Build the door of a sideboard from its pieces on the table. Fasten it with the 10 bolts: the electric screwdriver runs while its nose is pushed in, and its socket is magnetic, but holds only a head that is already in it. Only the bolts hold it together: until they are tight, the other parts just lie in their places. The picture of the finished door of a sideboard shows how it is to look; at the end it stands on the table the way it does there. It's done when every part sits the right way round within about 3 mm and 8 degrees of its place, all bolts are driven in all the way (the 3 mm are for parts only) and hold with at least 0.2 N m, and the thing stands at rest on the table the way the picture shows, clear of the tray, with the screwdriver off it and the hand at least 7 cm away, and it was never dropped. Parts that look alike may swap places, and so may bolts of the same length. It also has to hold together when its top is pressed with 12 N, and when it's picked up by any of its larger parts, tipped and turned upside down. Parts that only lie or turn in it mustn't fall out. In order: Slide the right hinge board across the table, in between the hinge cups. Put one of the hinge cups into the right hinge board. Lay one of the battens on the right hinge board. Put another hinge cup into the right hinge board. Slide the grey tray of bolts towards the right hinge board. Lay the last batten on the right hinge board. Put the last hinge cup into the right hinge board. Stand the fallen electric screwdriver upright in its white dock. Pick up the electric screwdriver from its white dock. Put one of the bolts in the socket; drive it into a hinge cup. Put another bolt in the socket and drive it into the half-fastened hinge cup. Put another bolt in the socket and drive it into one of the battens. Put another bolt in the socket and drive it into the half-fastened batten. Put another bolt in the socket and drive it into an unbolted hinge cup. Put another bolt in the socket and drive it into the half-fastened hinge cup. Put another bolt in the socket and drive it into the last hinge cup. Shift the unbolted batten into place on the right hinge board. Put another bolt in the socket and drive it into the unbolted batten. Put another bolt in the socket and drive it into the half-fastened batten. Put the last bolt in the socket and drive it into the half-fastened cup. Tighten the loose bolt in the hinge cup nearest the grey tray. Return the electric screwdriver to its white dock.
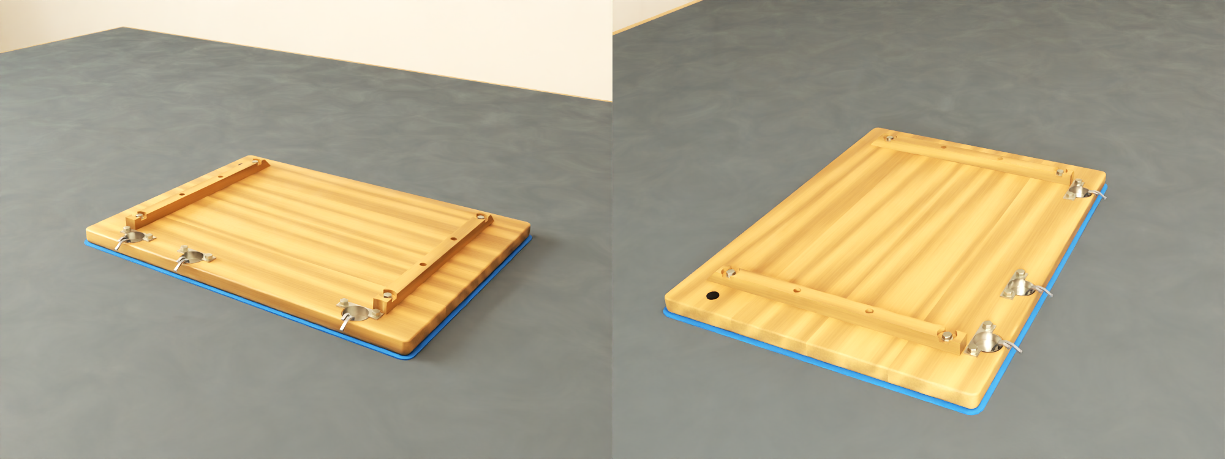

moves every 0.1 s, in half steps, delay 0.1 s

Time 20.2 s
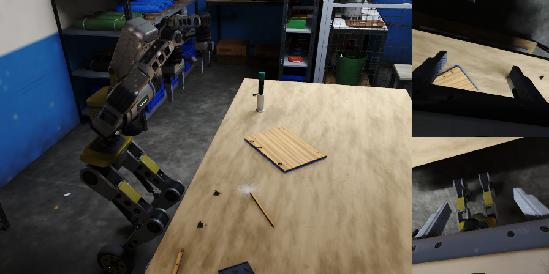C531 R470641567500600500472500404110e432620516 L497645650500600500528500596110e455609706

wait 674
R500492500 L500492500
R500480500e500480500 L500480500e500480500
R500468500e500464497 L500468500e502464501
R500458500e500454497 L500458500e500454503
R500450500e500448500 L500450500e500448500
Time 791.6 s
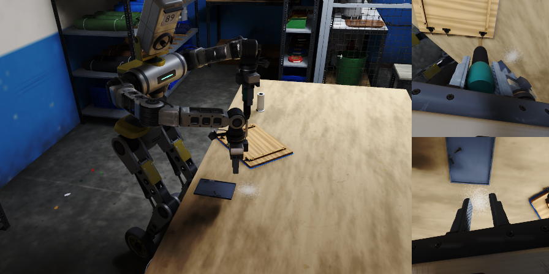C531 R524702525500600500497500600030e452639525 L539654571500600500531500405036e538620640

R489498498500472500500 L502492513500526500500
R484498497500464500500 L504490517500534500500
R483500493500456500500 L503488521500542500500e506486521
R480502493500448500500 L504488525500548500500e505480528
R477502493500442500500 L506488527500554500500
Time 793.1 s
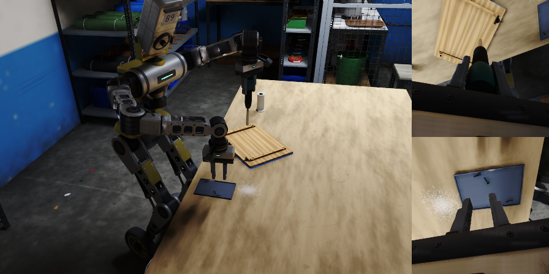C531 R508708520500600500401500514030e436642517 L542651589500600500418500443036e545618658

R484528494500460500500 L502500510500520500500
R487528497500468500500 L500498506500512500500
R491524498500478500500 L500498503500506500500
R494518498500486500500
R496514499500492500500
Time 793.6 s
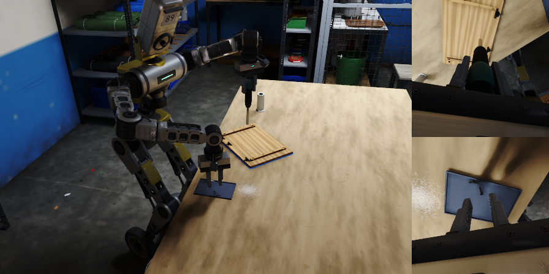C531 R504715519501600500402500479030e433646516 L543652592500600500409500459036e546619661

R498512499
R500506500
hold
hold
hold
hold
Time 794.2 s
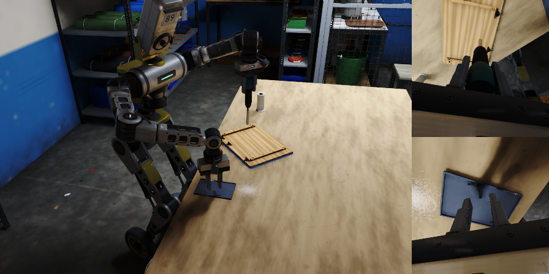C531 R504718519501600500403500475030e433647516 L543652592500600500409500459036e546619661

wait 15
R500500500500500500493
R500504500
R500510500502500501484
R500518500
R500522500
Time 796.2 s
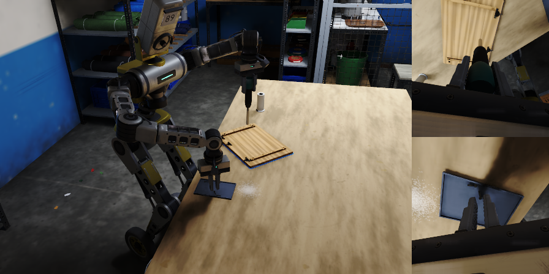C531 R504719519500600501403500476012e433647516 L543652592500600500409500459036e546619661

R500520500
R500516500
R500510500
hold
R500502500500502500500
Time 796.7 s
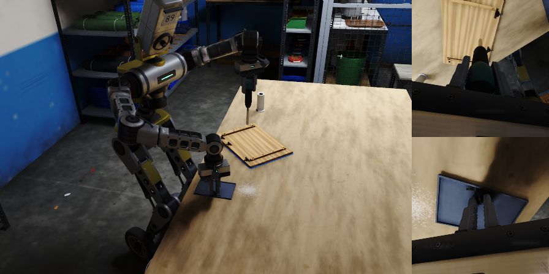C531 R504723519500600501403500475012e434650517 L543652592500600500409500459036e546619661

R500500500500502500488
hold
hold
hold
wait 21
R500496500
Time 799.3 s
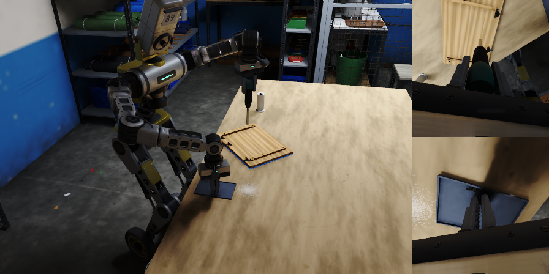C531 R504723519500600501403500476006e434650517 L543652592500600500409500459036e546619661

R499490502
R500486506
R503490508
R503498508
R502506507
